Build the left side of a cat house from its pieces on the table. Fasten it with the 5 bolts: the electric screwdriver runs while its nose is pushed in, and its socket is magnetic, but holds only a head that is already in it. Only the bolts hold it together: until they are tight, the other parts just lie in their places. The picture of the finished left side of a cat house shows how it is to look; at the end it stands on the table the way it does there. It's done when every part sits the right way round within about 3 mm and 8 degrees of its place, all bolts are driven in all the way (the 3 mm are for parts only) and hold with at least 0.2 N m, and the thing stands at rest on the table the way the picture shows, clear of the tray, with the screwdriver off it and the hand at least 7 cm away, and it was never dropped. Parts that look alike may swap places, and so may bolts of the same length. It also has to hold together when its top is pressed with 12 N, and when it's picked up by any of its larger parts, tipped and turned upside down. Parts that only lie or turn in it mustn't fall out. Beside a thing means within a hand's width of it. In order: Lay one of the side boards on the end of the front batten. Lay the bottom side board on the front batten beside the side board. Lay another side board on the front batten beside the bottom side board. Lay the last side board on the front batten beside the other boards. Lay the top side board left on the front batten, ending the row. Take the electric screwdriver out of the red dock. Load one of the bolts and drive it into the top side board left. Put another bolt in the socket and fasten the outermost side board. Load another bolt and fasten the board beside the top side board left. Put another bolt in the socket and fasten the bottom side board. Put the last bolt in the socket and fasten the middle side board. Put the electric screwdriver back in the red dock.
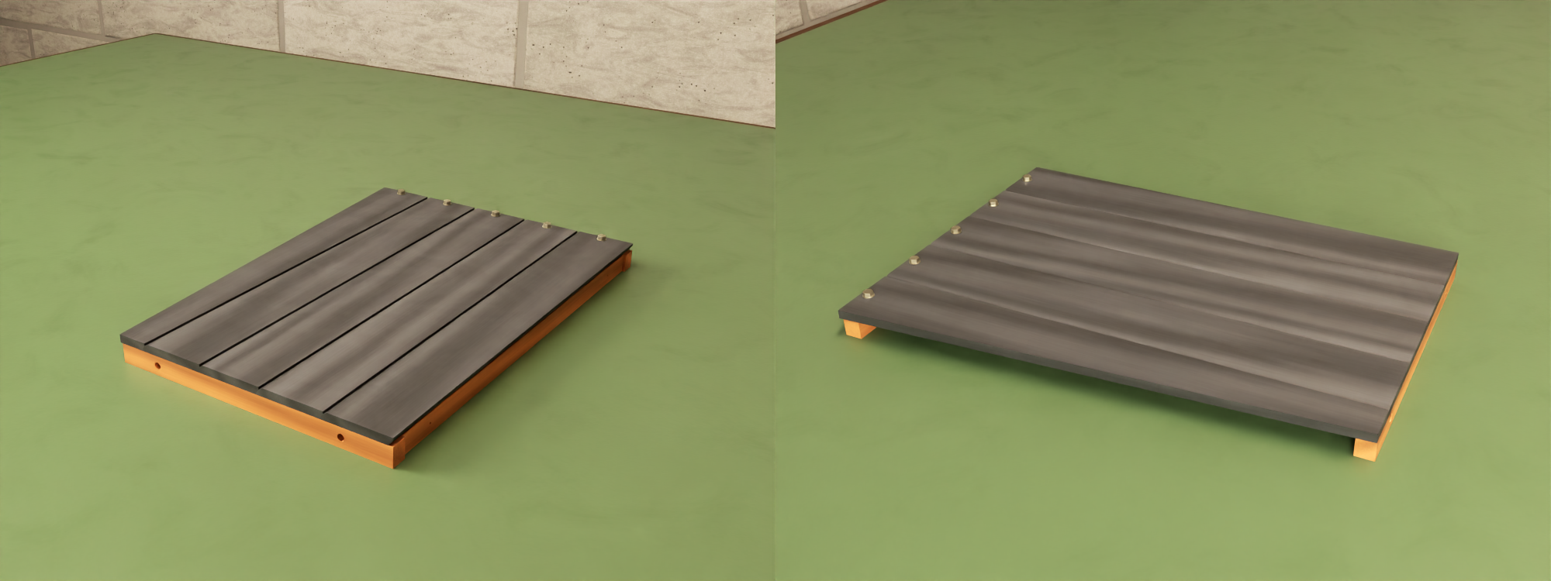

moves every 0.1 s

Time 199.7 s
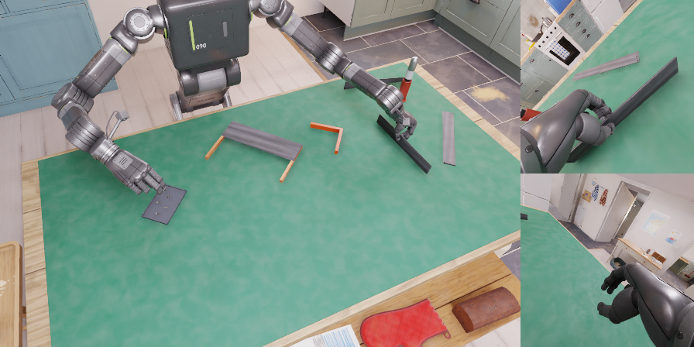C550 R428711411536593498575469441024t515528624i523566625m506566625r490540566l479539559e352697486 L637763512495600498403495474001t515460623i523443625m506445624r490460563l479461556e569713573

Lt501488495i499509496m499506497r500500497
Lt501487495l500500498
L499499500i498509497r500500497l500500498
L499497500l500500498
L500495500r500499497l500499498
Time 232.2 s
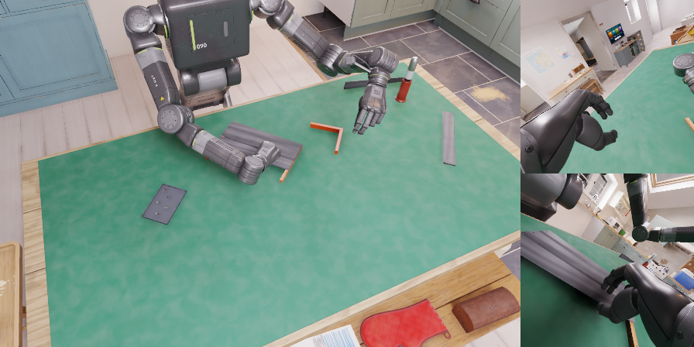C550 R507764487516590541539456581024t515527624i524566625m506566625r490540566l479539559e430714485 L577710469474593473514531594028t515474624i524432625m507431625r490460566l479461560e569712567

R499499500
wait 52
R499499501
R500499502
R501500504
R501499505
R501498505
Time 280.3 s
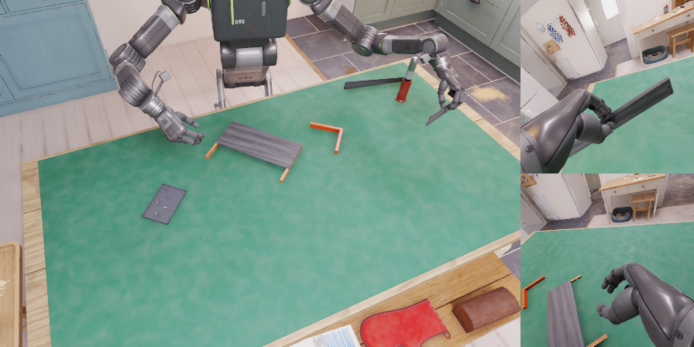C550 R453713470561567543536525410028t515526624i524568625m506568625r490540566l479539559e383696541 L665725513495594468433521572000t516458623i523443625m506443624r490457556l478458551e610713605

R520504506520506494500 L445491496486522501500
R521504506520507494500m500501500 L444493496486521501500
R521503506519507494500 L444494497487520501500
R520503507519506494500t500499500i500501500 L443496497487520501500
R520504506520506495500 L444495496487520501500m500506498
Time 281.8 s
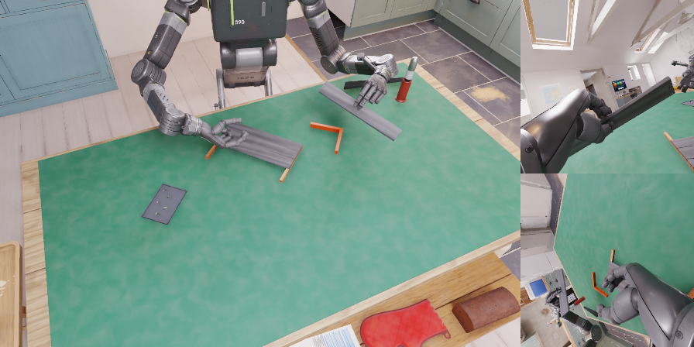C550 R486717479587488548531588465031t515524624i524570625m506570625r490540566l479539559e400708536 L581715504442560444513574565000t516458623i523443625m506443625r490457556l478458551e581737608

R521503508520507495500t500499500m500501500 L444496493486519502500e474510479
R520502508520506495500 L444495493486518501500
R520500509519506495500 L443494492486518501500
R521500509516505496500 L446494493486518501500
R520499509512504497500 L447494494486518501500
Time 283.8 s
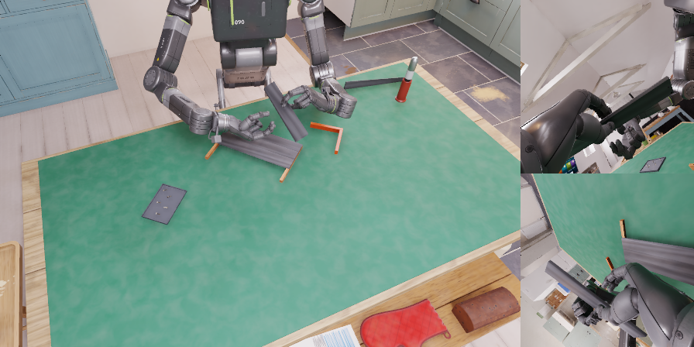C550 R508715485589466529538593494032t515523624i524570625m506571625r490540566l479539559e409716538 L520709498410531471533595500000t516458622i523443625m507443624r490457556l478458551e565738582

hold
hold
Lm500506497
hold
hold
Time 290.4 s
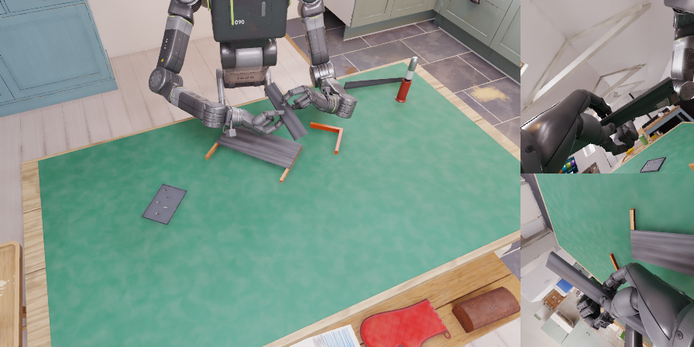C550 R519711487590467530536593495000t516540623i523556625m506555624r490543556l478542550e415715535 L520709498410531471533595500008t516462623i523439625m507439625r490457556l478458551e565738582

Ri499493497 Lt499506501r500503503l501503503
Lt499505501i500499500m500499500r500501505l500501504
Lt499507501i500496500m500496500r500501503l500501503
L501498501t500508501i500494501m500494501r499499505l500501506
L502498502r500501505
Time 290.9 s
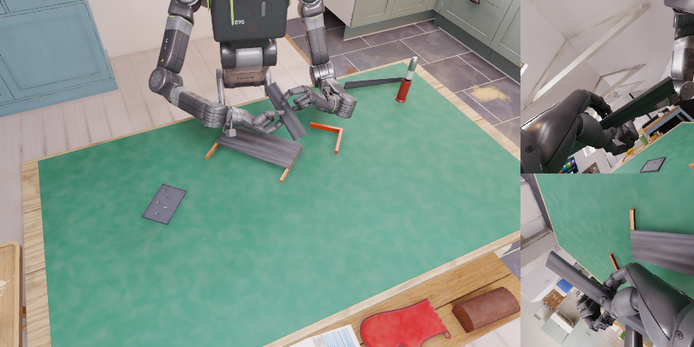C550 R519711487590467530536593495000t516540623i523556625m506555624r490543556l478542550e415715535 L520709498410531471533595500022t515471624i523434625m507434625r490459561l478460556e565738582

L505497503i500497500r500501505
L508496504t500501500r500500502
L514494506501499499500r500500501
R499500501499500501500 L521493507503498498500
R496502501496498504500 L529491508507494495500
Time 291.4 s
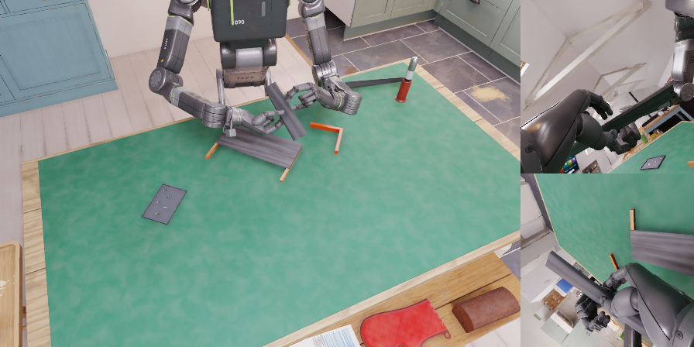C550 R519712487590468530536593494000t516540623i523556625m506555624r490543556l478542550e415715535 L526708500410533470534594502028t515474625i524432625m507432626r490460566l478461559e569737584

R492505499492496507500 L535490506511490492500
R486510497486493512500 L541491502516486489500
R482515496482491517500 L544492497518484488500
R480519496479489520500 L546495491520483487500
R480519496478488521500e493475486 L546498486520483487500
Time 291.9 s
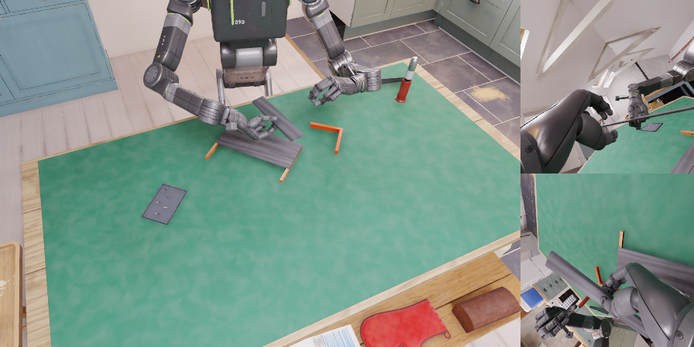C550 R512719487589498545516595474000t516540623i523556625m506555624r490543556l478542550e412707530 L547705498427558464546581536028t515474625i524432625m507432626r490460566l478461559e587731591

R480518497479488522500 L546499483519483488500
R481516498479489523500 L546500482519483487500
R482516499480489524500 L545501482520483487500
R485515499481489524500 L544501482519483487500
R486516499481489525500 L544501482518483487500
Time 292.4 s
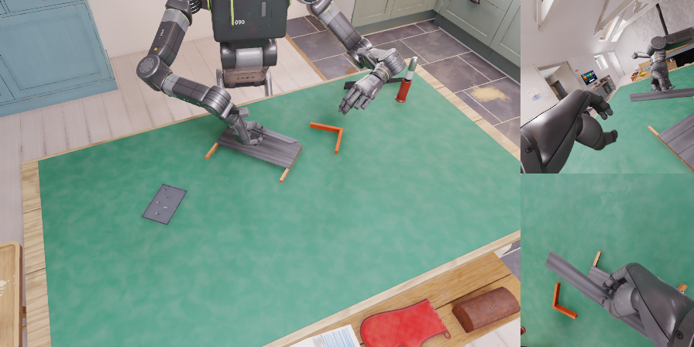C550 R502731485569548554488581443000t516540623i523556625m506555624r490543556l478542550e410696525 L572708488452583470545552572028t515474625i524432625m507432626r490460566l478461559e604716589

R488518500482490525500 L539501484516485488500
R488521499483490525500 L529501488512489491500
R489525499484491525500 L518500493508493494500
R492527500485492524500 L507500498504496497500
R496526502487494521500 L501499500
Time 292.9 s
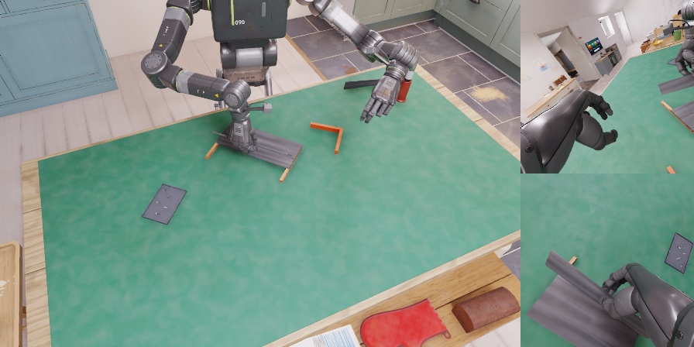C550 R495745484531585543470552420000t516540623i523556625m506555624r490543556l478542550e416691521 L586710482469593481537531588028t515474625i524432625m507432626r490460566l478461559e609706583

R498521503491496514500e515498497
R498517503495498507500
R497515501498499503500 L498498501
R498515501
R499511501
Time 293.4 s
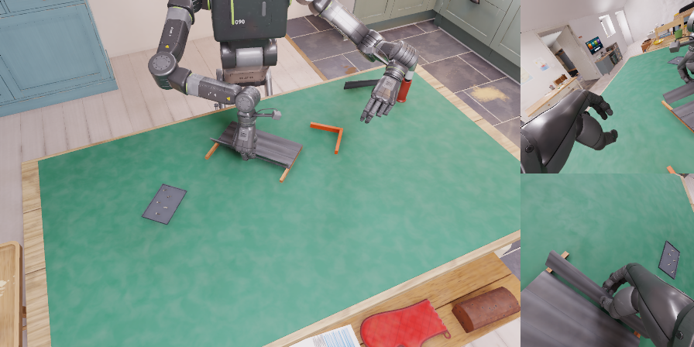C550 R494755484517592536467540415000t516540623i523556625m506555624r490543556l478542550e420692521 L586710482469593480537531588028t515474625i524432625m507432626r490460566l478461559e609706583

R499507502
hold
R499500501
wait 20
Rt501513495
Rm499491495
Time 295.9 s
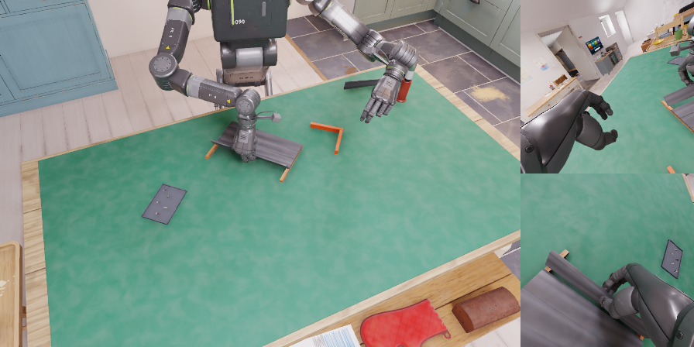C550 R494757484517592536467540415000t516540623i523556625m506555624r490543556l478542550e421693521 L586710482469593480537531588028t515474625i524432625m507432626r490460566l478461559e609706583

hold
hold
Rm500492496
hold
hold
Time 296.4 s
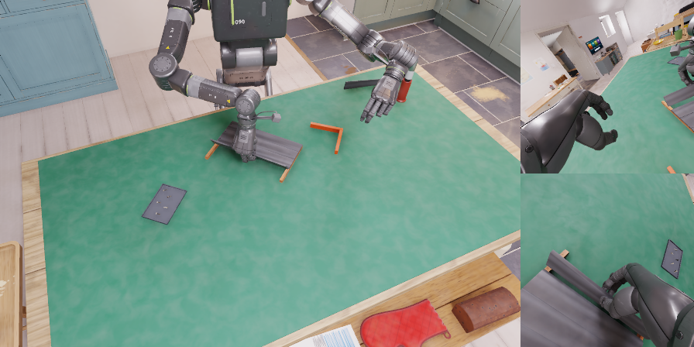C550 R494757484517592536467540415000t516540623i523556625m506555624r490543556l478542550e421693521 L586710482469593480537531588028t515474625i524432625m507432626r490460566l478461559e609706583

hold
hold
hold
hold
hold
hold
hold
hold
hold
Rt500513495
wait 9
Rt501513495
hold
hold
hold
hold
hold
hold
R499500501
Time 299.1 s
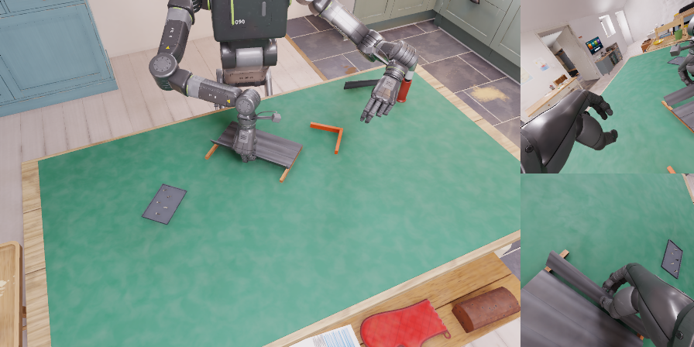C550 R494757484517592536467540415000t515540623i523556625m506555624r490543556l478542550e421693521 L586710482469593480537531588028t515474625i524432625m507432626r490460566l478461559e609706583

R500502500501500501500
R500505500502500503500
R500505500
R498504500
R498503501
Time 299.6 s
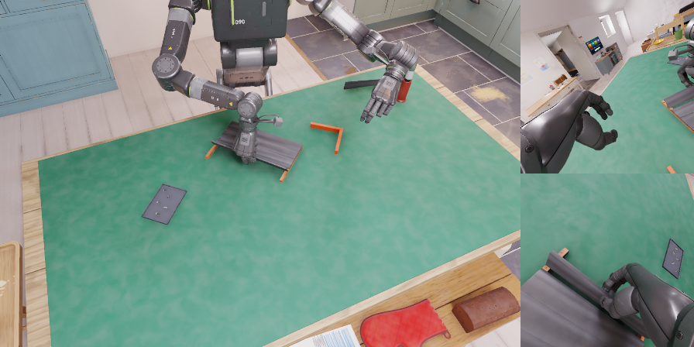C550 R494760484515591538466541415000t515540623i523556625m506555624r490543556l478542550e423694521 L586710482469593480537531588028t515474625i524432625m507432626r490460566l478461559e609706583

R498502501
hold
R499500501
hold
hold
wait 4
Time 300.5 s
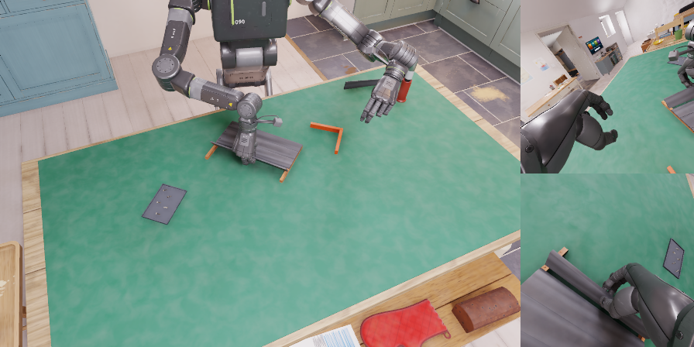C550 R494760484515591538466541415000t515540623i523556625m506555624r490543556l478542550e423694521 L586710483469593480537531588028t515474625i524432625m507432626r490460566l478461559e609706583

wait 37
R499499501
hold
R499499500
R499500500t501510496i499495498m500494497
Rt500503499i500499499m500498499
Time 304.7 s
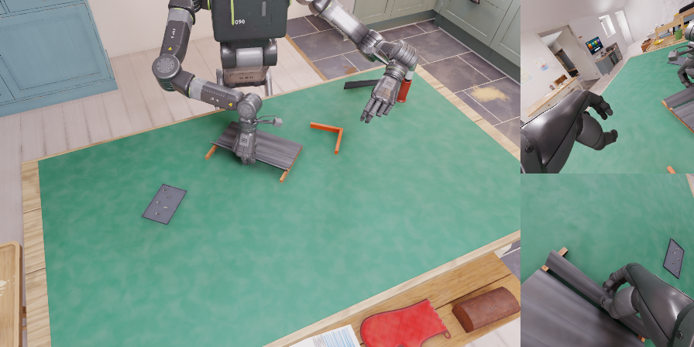C550 R494760484515591538466541415001t515540623i523556625m506555624r490543556l478542550e423694521 L586710483469593480537531588028t515474625i524432625m507432626r490460566l478461559e609706583

Rt500499500i500501500m500501500
Rt500499500i500501500m500501500
Rt500498500i500502500m500502500
Rt500498500i500502500m500502500
Rt500493500i500506500m500507500r500499502l500499501
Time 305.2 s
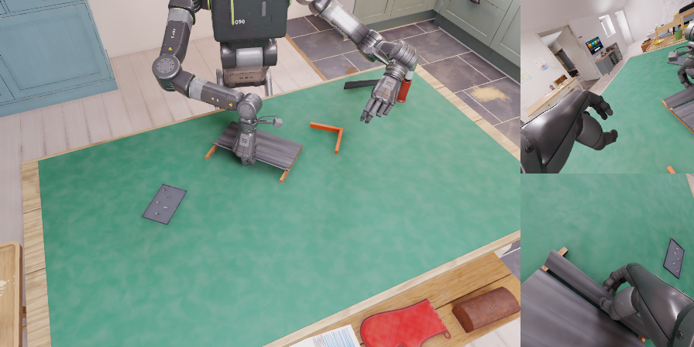C550 R494760484515591538466541415007t515537623i523559625m506558624r490543556l478542550e423695521 L586710482469593480537531588028t515474625i524432625m507432626r490460566l478461559e609706583

Rt500491501i500507501m500508501r500499504l500499503
Rt500492501l501498506
Rt500495501i501503500r500499506l501499504
R499500500m500502500
R497504497r500499505l500500502
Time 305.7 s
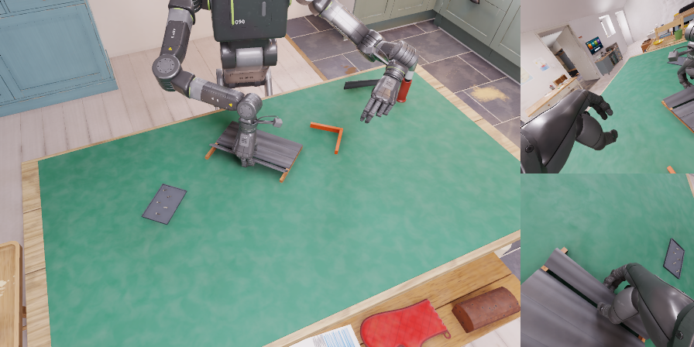C550 R494761484515591538466541415024t515528624i524566625m506566625r490541563l478540556e423695521 L586710483469593480537531588028t515474625i524432625m507432626r490460566l478461559e609706583

R495508494r500499503
R495509493r500500502
R496506495r500500501l500500502
R497504495
R497502495
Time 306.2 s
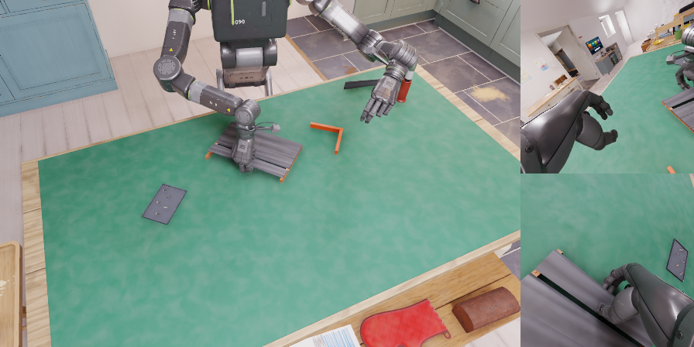C550 R492765481515591538466541416024t515527624i524566625m506567625r490540566l478540559e423696522 L586710482469593480537531588028t515474625i524432625m507432626r490460566l478461559e609706583

R496501494l501499501
R498500493
R507499490
R516498489
R521498490
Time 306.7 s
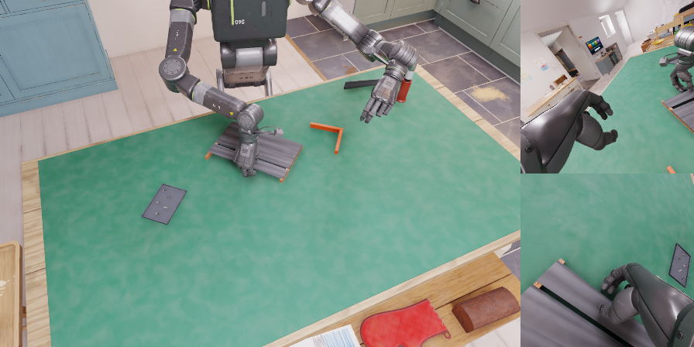C550 R495765476515591538466541416024t515527624i524566625m506567625r490540566l479539560e428696521 L586710482469593480537531588028t515474625i524432625m507432626r490460566l478461559e609706583

R520498492
R514499498
R506499503
R501499506
R500499505
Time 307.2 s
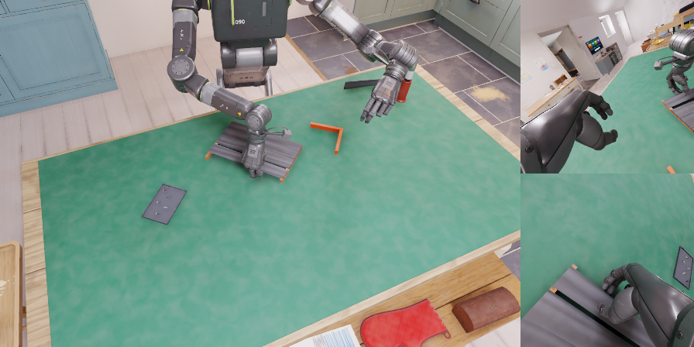C550 R501765476515591538466541415024t515527624i524566625m506567625r490540566l479539560e435696521 L586710483469593480537531588028t515474625i524432625m507432626r490460566l478461559e609706583

hold
R499499502
hold
R499499501
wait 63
R499499502
R500498503e500497498
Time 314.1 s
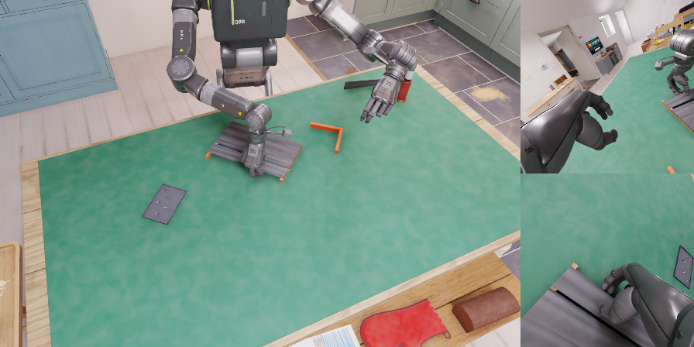C550 R501765476515591538466541415024t515527624i524566625m506567625r490540566l479539560e435696521 L586710482469593480537531588028t515474625i524432625m507432626r490460566l478461559e609706583

R501498504
R502498504
R501498505
R501499505
R501499504
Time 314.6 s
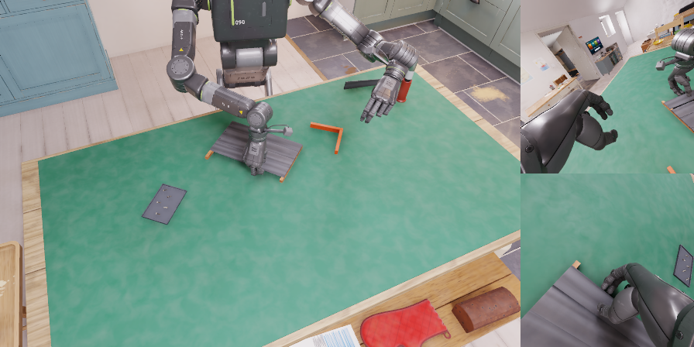C550 R502764478515591538466541415024t515527624i524567625m506567625r490540566l479539560e434695521 L586710482469593480537531588028t515474625i524432625m507432626r490460566l478461559e609706583

R501499503
R500499503
hold
R499499501
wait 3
Ri499500500
Ri499500501
hold
hold
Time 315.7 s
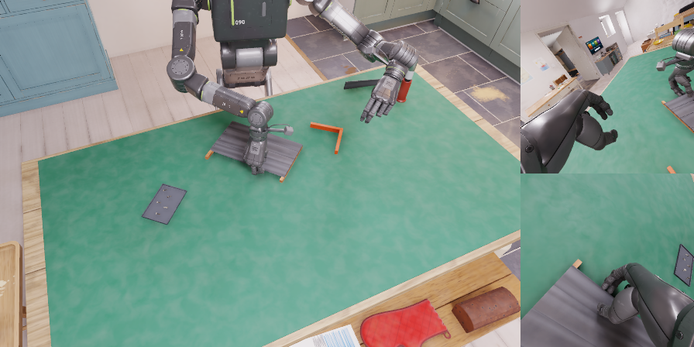C550 R502764479515591538466541415025t515527624i524567625m506567625r490540566l479539560e435695521 L586710482469593480537531588028t515474625i524432625m507432626r490460566l479461559e609706583

hold
hold
hold
Ri500499499
hold
hold
Ri501499500
hold
hold
hold
hold
hold
hold
hold
Ri499498499
hold
hold
Ri500499500
hold
hold
hold
hold
hold
Ri500500501
hold
hold
hold
hold
Ri500500499
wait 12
Ri500500501
hold
hold
hold
hold
hold
Ri500499499
hold
hold
hold
hold
hold
Ri500499500
hold
hold
hold
Ri499498500
hold
hold
hold
hold
Ri500499499
hold
Ri501499499
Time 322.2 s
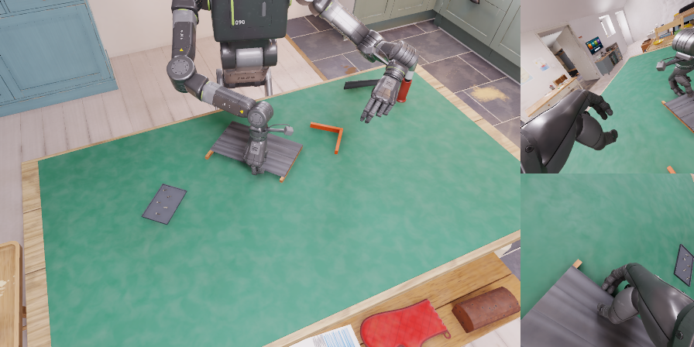C550 R502764479515591538466541415024t515527624i524566625m506567625r490540566l479539560e435695521 L586710483469593480537531588028t515474625i524432625m507432626r490460566l479461559e609706583

hold
hold
Ri500499500
hold
Ri500499501
hold
hold
hold
Ri499500500
hold
hold
hold
hold
hold
hold
Ri501500499
hold
hold
hold
hold
hold
hold
hold
hold
Ri499500501
hold
hold
Ri500499500
hold
hold
hold
hold
hold
Ri500498499
hold
hold
Ri500499500
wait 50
Ri500498499
hold
Ri500498500
hold
Ri500499500
Ri500499500
hold
hold
hold
Ri499500500
hold
hold
hold
Ri501500500
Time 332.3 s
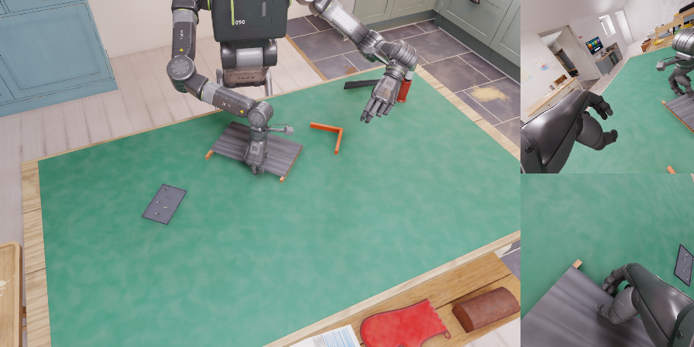C550 R502764479515591538466541415024t515527624i523566625m506567625r490540566l479539560e435695521 L586710483469593480537531588028t515474625i524432625m507432626r490460566l479461559e609706583

R499498501 L500501503
R498496500 L502505508501499499500
R498490499499499499500 L506511516502497497500
R497481498497497499500 L511516528504494496500
R494469498495493498500 L516522536505493495500
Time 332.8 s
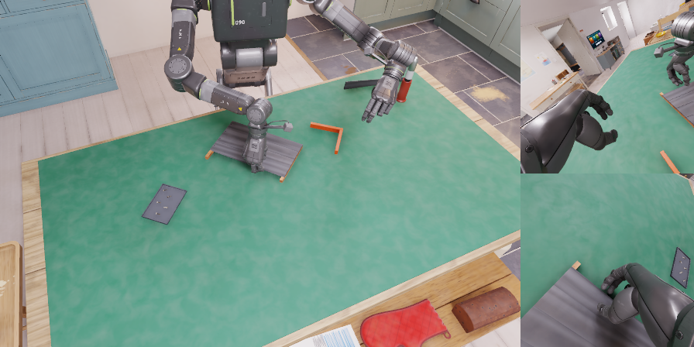C550 R502760478515592536468539413024t515527624i524567625m506567625r490540566l479539560e433694520 L590715490474595482533526591028t515474625i524432625m507432626r490460566l479461559e612706590

R489458499492489496500 L518526540506492494500
R481453499489486494500e459480497 L519529540506492494500
R473453497487483494500 L519529541506492494500
R465458494487482494500 L519529542506492494500i500501500
R460465491488482494500 L518526539506492494500
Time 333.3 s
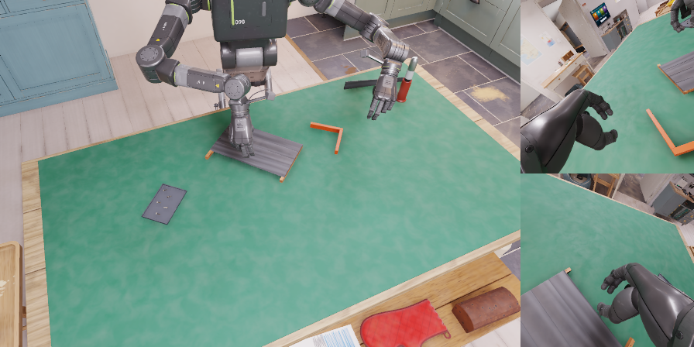C550 R490738475515597521496522402024t515527624i524566625m506567625r490540566l479539560e412685520 L601731511486598488521515597027t515474624i523432625m507432626r490460566l479461559e616704614

R456470489488483494500 L518527538507492494500
R452476490488483494500e444488523 L519528539507492494500
R449479491489484494500 L520530541506492494500m500501500
R448479492489485494500 L520529539506493494500
R448478492489485494500 L517526534506494495500
